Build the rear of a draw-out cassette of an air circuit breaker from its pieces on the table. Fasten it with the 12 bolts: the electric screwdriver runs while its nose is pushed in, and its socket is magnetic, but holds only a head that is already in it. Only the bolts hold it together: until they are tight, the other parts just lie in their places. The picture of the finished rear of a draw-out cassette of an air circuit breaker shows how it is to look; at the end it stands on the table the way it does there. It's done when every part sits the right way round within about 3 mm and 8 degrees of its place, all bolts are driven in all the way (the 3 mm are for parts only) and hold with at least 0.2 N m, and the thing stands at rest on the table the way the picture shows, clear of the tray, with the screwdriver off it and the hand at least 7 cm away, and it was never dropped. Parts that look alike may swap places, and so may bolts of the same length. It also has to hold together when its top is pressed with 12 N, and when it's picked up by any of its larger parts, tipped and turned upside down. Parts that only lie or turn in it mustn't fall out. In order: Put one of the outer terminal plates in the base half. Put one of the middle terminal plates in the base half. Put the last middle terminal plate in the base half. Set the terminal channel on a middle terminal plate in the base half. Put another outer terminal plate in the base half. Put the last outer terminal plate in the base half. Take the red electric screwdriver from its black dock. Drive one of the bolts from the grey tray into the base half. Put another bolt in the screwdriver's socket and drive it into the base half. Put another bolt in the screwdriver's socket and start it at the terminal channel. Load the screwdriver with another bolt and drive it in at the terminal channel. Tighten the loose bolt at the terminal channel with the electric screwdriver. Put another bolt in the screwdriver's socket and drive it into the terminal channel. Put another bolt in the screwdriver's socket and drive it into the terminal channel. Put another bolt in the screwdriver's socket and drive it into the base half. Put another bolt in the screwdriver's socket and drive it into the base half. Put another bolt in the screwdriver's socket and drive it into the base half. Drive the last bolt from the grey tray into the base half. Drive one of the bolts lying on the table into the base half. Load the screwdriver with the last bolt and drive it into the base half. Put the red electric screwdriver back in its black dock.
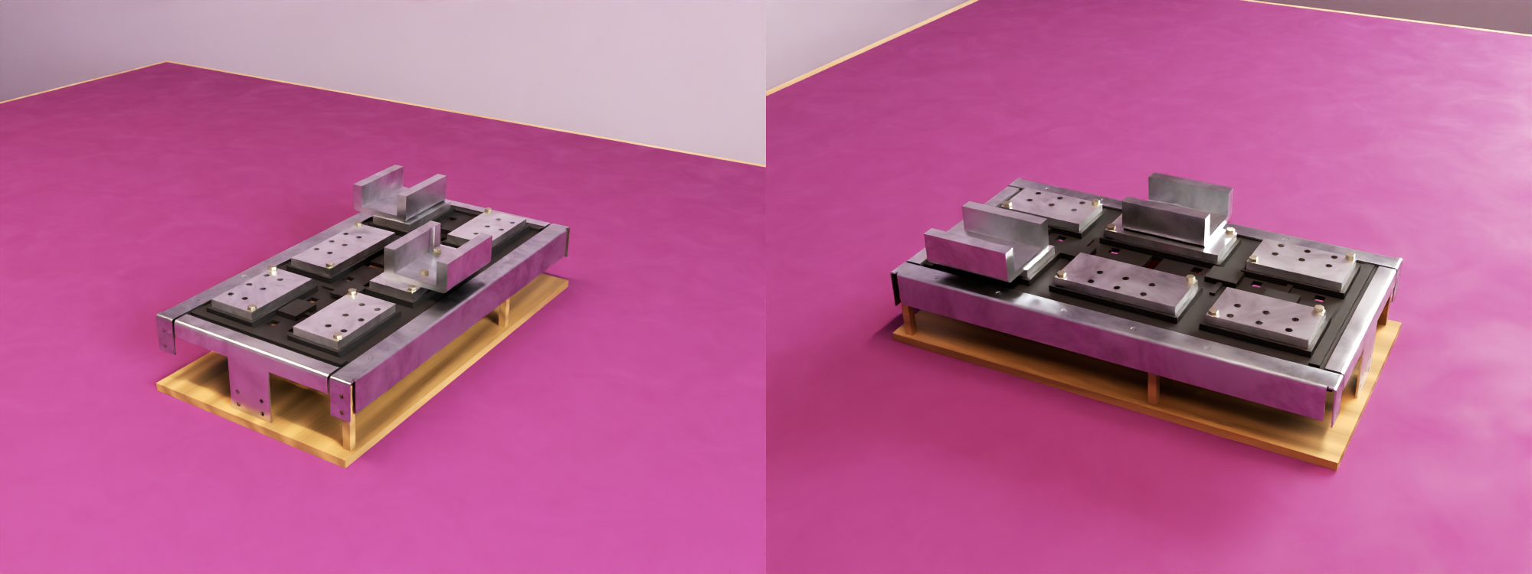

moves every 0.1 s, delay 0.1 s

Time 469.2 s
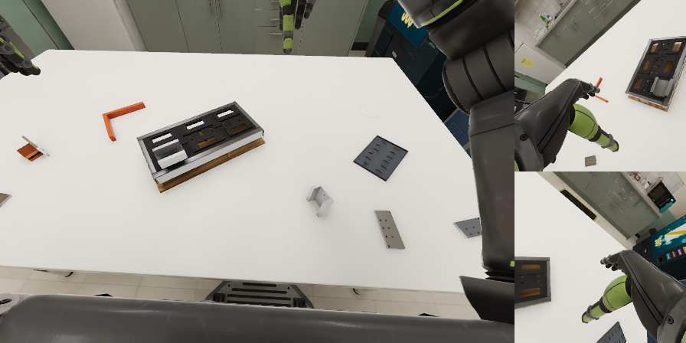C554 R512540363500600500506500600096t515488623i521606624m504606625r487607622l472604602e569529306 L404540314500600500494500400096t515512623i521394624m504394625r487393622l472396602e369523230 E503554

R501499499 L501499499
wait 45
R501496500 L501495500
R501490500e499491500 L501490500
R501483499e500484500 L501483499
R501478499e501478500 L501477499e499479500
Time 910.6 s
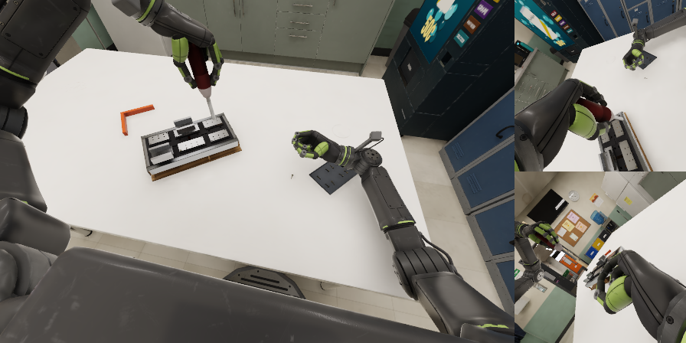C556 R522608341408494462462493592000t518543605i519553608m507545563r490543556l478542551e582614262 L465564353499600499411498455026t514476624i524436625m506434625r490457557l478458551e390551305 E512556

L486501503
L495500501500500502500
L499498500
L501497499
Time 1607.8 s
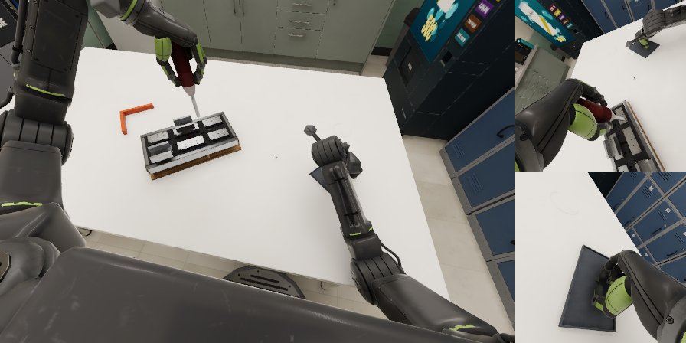C556 R564640340504600502592495540004t518533606i519561608m506544574r490540566l479539560e561621261 L457564356496600501411497454026t516477624i524436626m506435625r490457557l478458551e398566310 E512556

R500501499
R501500499
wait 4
R501500499
R501501499
hold
Rt500501501i500499500
Rt500502500i500498499
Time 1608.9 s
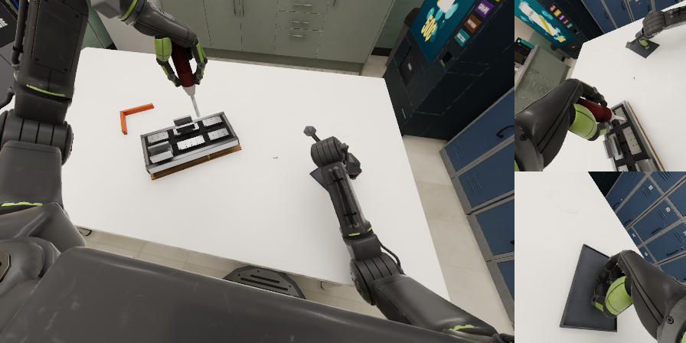C556 R564641340505600502592495539004t518534606i519560608m506544574r490540566l479539560e561621260 L457564356496600501411497454026t516477624i524436626m506435625r490457557l478458551e398566310 E512556

R501502499t500504499i500496498m500499498r500501498l500500498
Rt501506497i501494497m500500497r500500497l501500497
Rm500500497
Rt500502499i500497499m500500497r500500497l501501497
Rt500502500i500498500m500500497r500500497
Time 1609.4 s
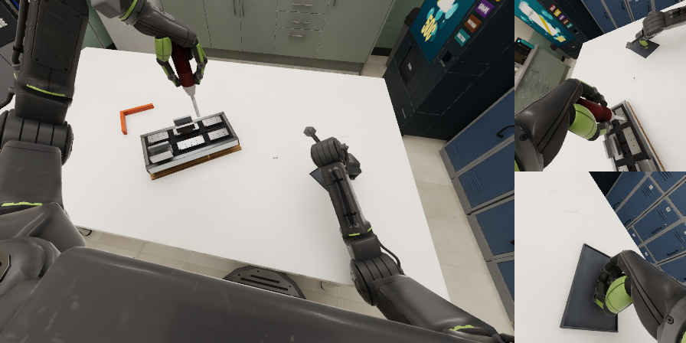C556 R564641340504600502592495539000t518539603i519555605m506544571r490540563l479539557e561621260 L457564356496600501411497454026t516477624i524436626m506435625r490457557l478458551e398566310 E512556

R500500498t500502500m500500497l500500498
Ri500498500m500500497r500500497l500500498
R500501499t500502500m500500497l500500498
Rt500501501i500499501m500500497r500501497l500501498
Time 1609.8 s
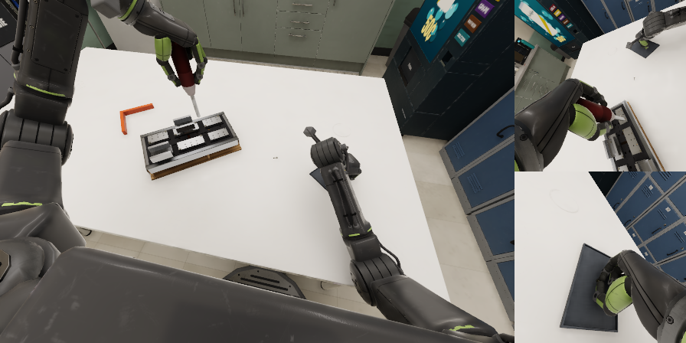C556 R564641340505600503592495539000t518540604i519554605m507544567r491540560l479540554e561622260 L457564356496600501411497454026t516477624i524436626m506435625r490457557l478458551e398566310 E512556

Rt500500501i500500501m500501498r499501499
R501502499t500499501m500500501r499502500l500501500
Rt500501500i500499500
Rm500500501
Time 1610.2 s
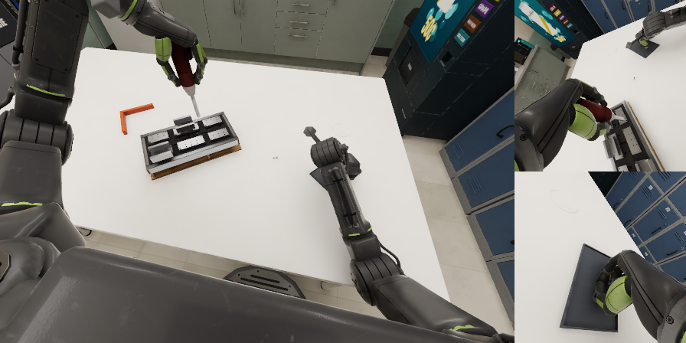C556 R564641340505600503592495539000t518540604i519554606m507544565r490541558l479541553e561622260 L457564356496600501411497454026t516477624i524436626m506435625r490457557l478458551e398566310 E512556

R500501499t500503499i500497499m500501499r500501499l500500499
Rm500501498r500501498
Rt500504499m500501498
Ri501496499m500500498r500501498l500501499
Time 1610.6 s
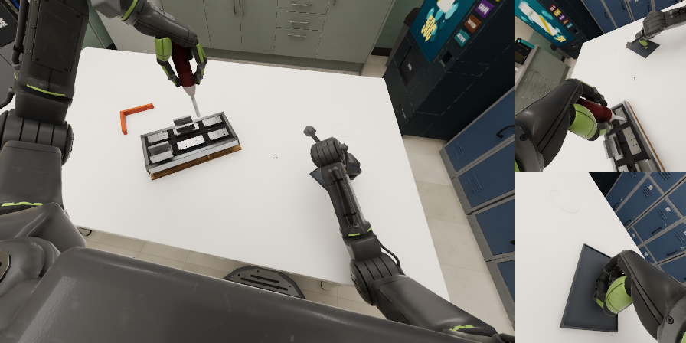C556 R564641340505600503592495539000t518540604i519554606m507545565r490543558l478541552e561622260 L457564356496600501411497454026t516477624i524436626m506435625r490457557l478458551e398566310 E512556

Rl500501499
hold
hold
Rt500504498
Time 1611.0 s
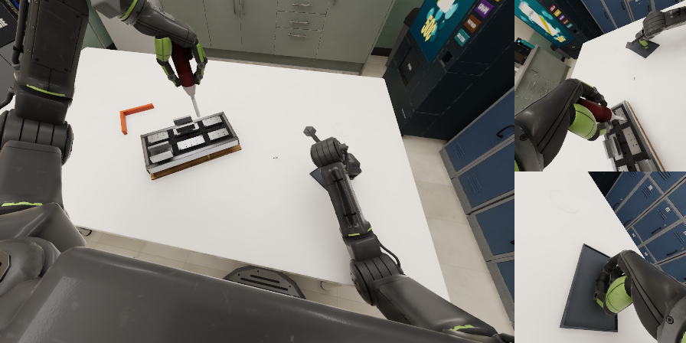C556 R564641340505600503592495539000t518540605i520554606m507545563r490543556l478542551e561622260 L457564356496600501411497454026t516477624i524436626m506435625r490457557l478458551e398566310 E512556

hold
hold
R501501499t500503499
R501498499t501501500i500498499r500499500
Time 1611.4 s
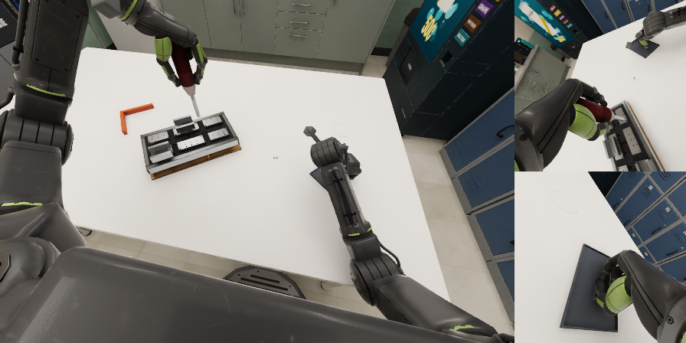C556 R564641340505600503592495539000t518541604i520554606m507545563r490543556l478542551e561622260 L457564356496600501411497454026t516477624i524436626m506435625r490457557l478458551e398566310 E512556

R501495499m500500501r500499501l501499501
R501491499m500500502r500499502
R500489499t500502499i500497499l501499502
R500491498t500503499l500500501
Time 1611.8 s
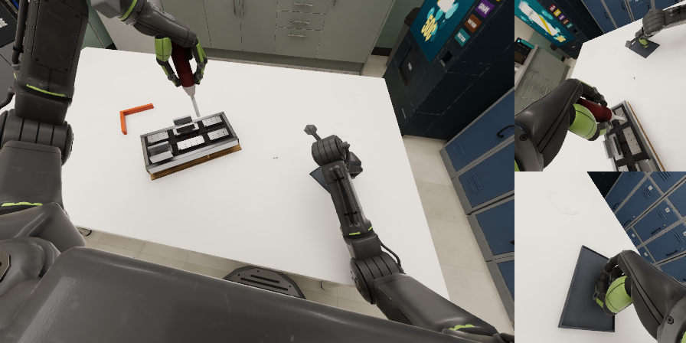C556 R564639340504600502592495539000t518540605i519554607m507545564r490542558l479541552e561621261 L457564356496600501411497454026t516477624i524436626m506435625r490457557l478458551e398566310 E512556

R501494499m500500499r500500499
R501497499t500504498i501496498r500501498l500501499
Rm500500498
Rl500501499
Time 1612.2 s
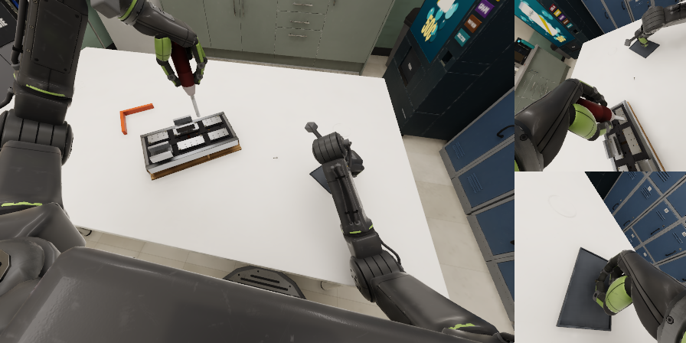C556 R564637339504600502592495539000t518540605i519553607m507545564r490543557l478541552e561621262 L457564356496600501411497454026t516477624i524436626m506435625r490457557l478458551e398566310 E512556

Rl500500499
hold
hold
hold
hold
hold
hold
hold
Rt500504498
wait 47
R500497499500499501500 L501497498
R499495499499498502500 L503495497
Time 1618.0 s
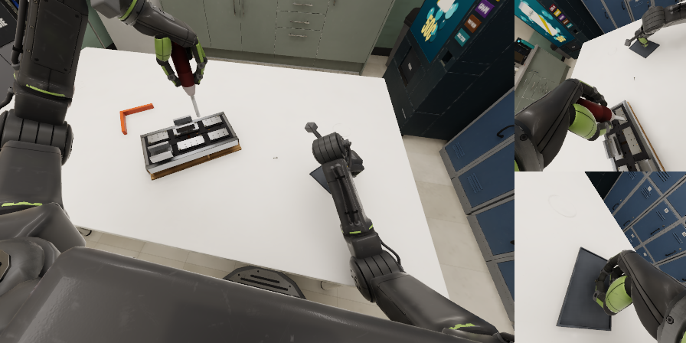C556 R564637339505600502592495539000t518540605i519553607m507545563r490543556l478542551e561621262 L457564356496600501411497454026t516477624i524436626m506435625r490457557l478458551e398566310 E512556

R497492499499497504500 L506493497500500499500
R495489500498494508500 L511490496
R494487500496491510500 L515488495500500498500
R493487500496489512500 L519488493500500497500
